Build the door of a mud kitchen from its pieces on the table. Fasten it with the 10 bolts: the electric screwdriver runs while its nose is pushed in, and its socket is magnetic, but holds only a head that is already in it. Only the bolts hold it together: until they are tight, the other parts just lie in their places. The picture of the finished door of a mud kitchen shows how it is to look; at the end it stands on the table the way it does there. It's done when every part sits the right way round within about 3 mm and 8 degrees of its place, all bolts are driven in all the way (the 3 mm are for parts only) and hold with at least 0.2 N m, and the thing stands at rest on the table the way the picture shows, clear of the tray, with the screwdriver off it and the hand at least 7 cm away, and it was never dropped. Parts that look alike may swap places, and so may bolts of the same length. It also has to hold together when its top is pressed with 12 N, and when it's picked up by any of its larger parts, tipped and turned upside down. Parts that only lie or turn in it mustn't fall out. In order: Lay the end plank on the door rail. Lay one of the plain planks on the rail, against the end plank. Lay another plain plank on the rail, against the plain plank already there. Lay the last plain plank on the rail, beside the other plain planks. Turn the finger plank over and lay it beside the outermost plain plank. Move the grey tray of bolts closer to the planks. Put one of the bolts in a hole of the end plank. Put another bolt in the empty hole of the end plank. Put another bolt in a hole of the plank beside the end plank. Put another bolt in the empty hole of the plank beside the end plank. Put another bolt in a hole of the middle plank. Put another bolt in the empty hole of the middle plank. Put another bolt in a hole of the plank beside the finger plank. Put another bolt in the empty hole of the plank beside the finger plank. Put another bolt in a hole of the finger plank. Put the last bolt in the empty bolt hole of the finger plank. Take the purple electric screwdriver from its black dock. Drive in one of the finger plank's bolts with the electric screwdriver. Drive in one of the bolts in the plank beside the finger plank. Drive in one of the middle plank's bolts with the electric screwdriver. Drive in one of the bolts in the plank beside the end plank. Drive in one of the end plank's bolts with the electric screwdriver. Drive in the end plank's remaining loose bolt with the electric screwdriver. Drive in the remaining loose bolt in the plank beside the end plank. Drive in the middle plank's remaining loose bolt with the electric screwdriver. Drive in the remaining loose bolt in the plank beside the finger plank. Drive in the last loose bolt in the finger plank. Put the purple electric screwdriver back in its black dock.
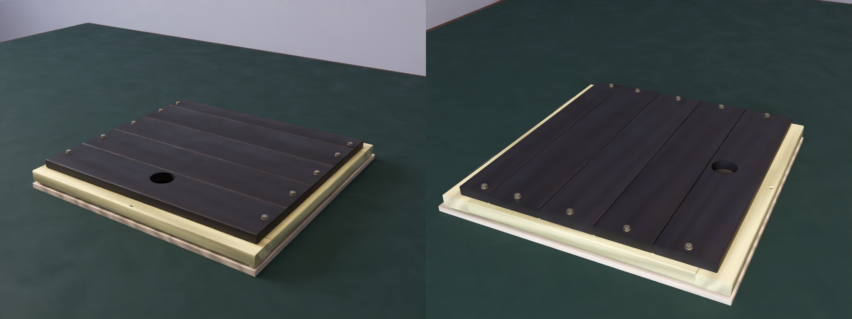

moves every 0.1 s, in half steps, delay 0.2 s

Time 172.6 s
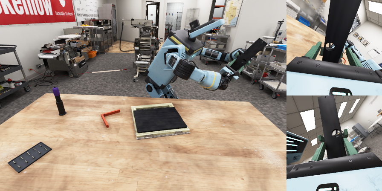C528 R663570496570451551571550451059e556566448 L666564495443499418429450550080e703590613

hold
hold
L500500500500500500460
L500500500500500500460
L500500500500500500463
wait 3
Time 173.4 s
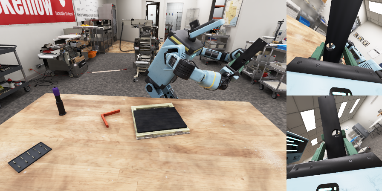C528 R663570496570451552571550451059e556566448 L666564495444499417429450549059e702589613

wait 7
R500500500500500500522
hold
hold
hold
R499500498
R495500494 L502500503
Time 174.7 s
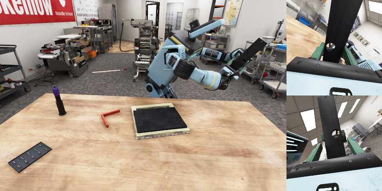C528 R663570496570451552571550451081e556566448 L666564495443499418429450550059e703589613

R489500486 L505500506
R483500478 L508500511
R476500468497502502500 L510506517502500496500
R468502461491502504500 L514516525508500491500
R464504459483504508500 L514528532518502484500
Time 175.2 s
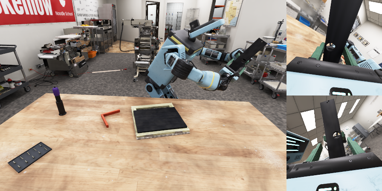C528 R660570492570451552571550451081e553566448 L667564497443499418429450549059e703590614

R464504459473506510500 L513542538525502476500
R465506464464506515500 L514556542532502469500
R467508473454506519500 L515572546540504460500
R469512478447504523500 L516584551545506456500
R469514478444504522500 L517590552547506457500
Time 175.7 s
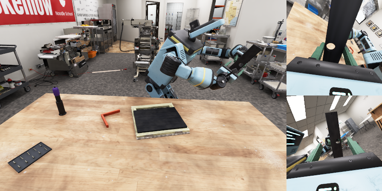C528 R651571482577472557563543436081e537562450 L671575506445529421419457540059e706581623

R470516477442502523500 L519594551547506457500
R468518477442498523500 L518596554547506457500e497448492
R466518475442494523500e478468514 L518598557549508458500
R466518475444490525500 L519598556549510458500
R465522474444488525500 L518600554548510461500
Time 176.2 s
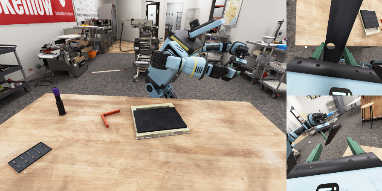C528 R642575476579519559556516419081e524555455 L676601521464578448408478531059e707565626

R462518473444486525500 L517594552547510462500
R461520475446482528500 L516586548542508469500e488486454
R461522475447480530500e516436521 L515570539534506475500
R461522475449476529500 L512552529526506481500e492498466
R458524474453474531500e524446522 L506538521519504488500
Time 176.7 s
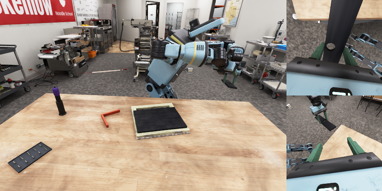C528 R632580468561564546566490426081e522542458 L681626535492599488406496533059e705560616

R460514473453472531500 L503512508508502491500
R458518471455472534500
R460522473459472536500 L500504503
R460518473463470533500 L500498500
R463516478468472531500
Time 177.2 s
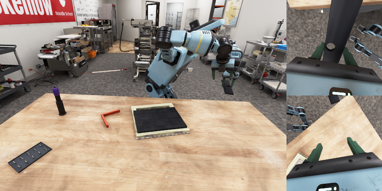C528 R620586461529593522586485451081e529527464 L682633538500600500406500535059e703559610

R470514480475478526500
R478510484481484522500
R484506489488490514500
R491504494493494508500
hold
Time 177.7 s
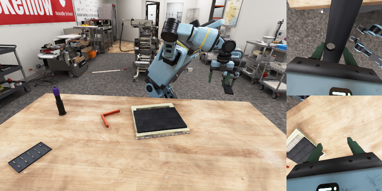C528 R612589455502600502596498473081e537518469 L682633538500600500406500535059e703559610

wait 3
B500500499
B497497491
B493493478
R496500498500500500500 B488489463
B484486450
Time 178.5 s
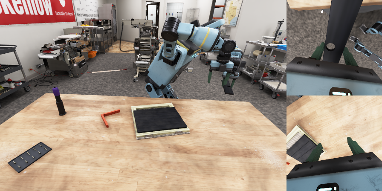C528 R610590455500600500596500474081e536517469 L681633537500600500407500536059e703559609

B481483440
B478482433
B477481429
B477480428
B477480430
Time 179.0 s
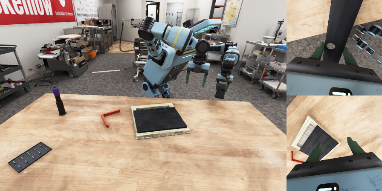C528 R570590449500600500590500456081e501517478 L656633517500600500416500554059e692559583

B479482435
B482485444
B486488455
B490491469
B495495483
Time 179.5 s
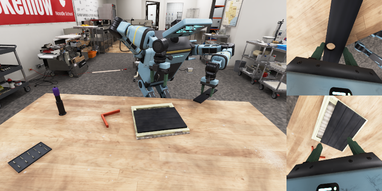C528 R518590454500600500576500435081e459517499 L618633498500600500432500573059e670559553

B499497492
B499495487
B497489473
B495483458
B493478446
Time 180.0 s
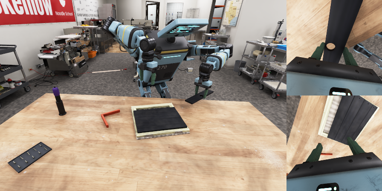C528 R504590457500600500570500429081e447517507 L607633493500600500437500578059e662559545

B491474436
B490471430
B490471427
B490471427
B491472431
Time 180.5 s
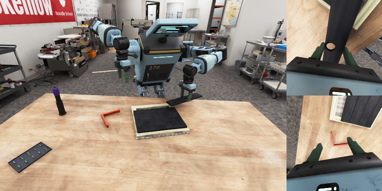C528 R463590467500600500554500416081e418517528 L572633481500600500455500589059e636559520

B492475438
B493479446
B495483457
B497488471
B498495487
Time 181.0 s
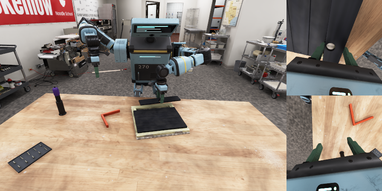C528 R418590490500600500532500405081e390517560 L527633477500600500479500598059e599559498

hold
hold
hold
hold
hold
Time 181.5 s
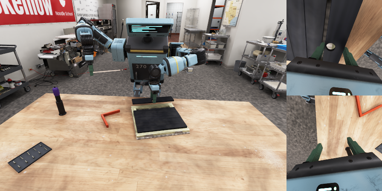C528 R410590496500600500527500404081e385517567 L518633477500600500484500599059e591559495

hold
hold
hold
R500500500
hold
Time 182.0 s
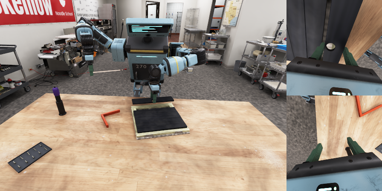C528 R410590496500600500527500404081e385517567 L518633477500600500484500599059e591559495

L500500500
hold
L500502500
L500508500
L502514499
L502520499
L500526497
L500528497
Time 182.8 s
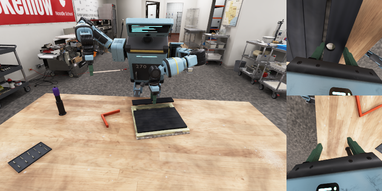C528 R410590496500600500527500404081e385517567 L518635477500600500484500599059e590560495

L500524500
L500516500
L499508498
hold
L500500500
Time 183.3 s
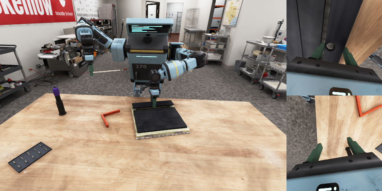C528 R410590496500600500527500404081e385517567 L518641477500600500484500599059e590564494

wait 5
L500502500497500500500
L500504500
L500506500496500498500
L500506500494500499500
L500506500
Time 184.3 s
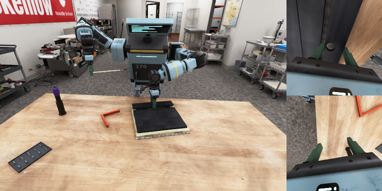C528 R410590496500600500527500404081e385517567 L518642476500600498484502599059e590564494

L503504500497500500500
L503506500
L500506500
L500506500
L500504500
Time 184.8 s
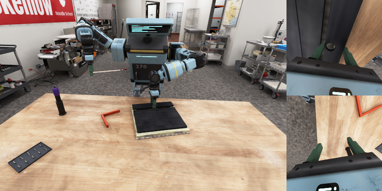C528 R410590496500600500527500404081e385517567 L518644476500600495484505599059e589565494

L500506500
L500500500
hold
hold
hold
hold
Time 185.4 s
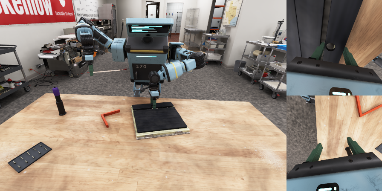C528 R410590496500600500527500404081e385517567 L518644476501600495484505599059e589565494

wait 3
L500500500500500500515
L500500503500500500507
hold
hold
L500500500497500500500
L500496500493500500500
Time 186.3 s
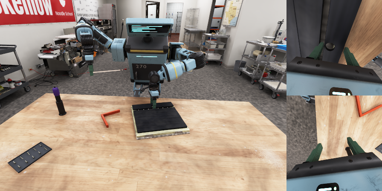C528 R410590496500600500527500404081e385517567 L518644477501600495484505599066e589565494

L500492500489500498505
L500490497482500496500
L501492494480500497500
L500496493489500498500
L501498492
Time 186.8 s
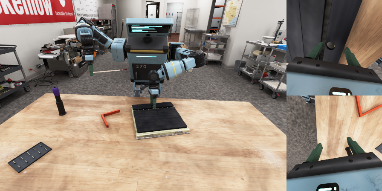C528 R410590496500600500527500404081e385517567 L518643476502599484484516597071e589563494

L503500488
L503500488
L502500489
L502500489
L503500490
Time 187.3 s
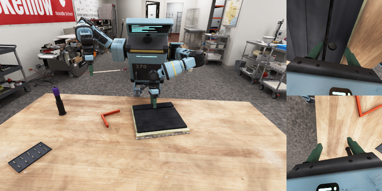C528 R410590496500600500527500404081e385517567 L518643474503598482484519597071e589562494

L502500493
L501500494
L501500494
hold
hold
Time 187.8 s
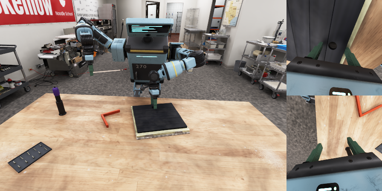C528 R410590496500600500527500404081e385517567 L519642472503598482484518597071e589563494

L500500503
L499500506
L499500506
hold
hold
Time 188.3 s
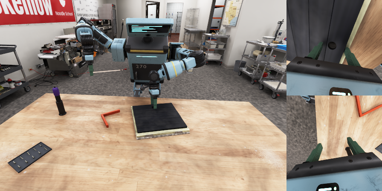C528 R410590496500600500527500404081e385517567 L519642472503598482484518597071e589563494

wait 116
R497500500
R487502500 L498494501
R473504500500502503500 L498486501
R454506502499504506500 L500474503
R437508503500504507505 L504462502
R420512503500504510500 L511448502500496500500
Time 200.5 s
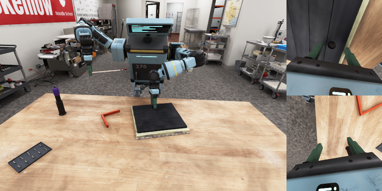C528 R407590496499600500526500403081e384518568 L519641473503598482484518597071e589562494

R407518503498506511524 L522438503501492502500e527460512
R397522503498508511500e482520513 L536430505502490503500
R394526502500508513500 L550430507502484503500e555462526
R394532505501506512500 L568438511505480504500
R394524502498506511500 L576430508505478504500
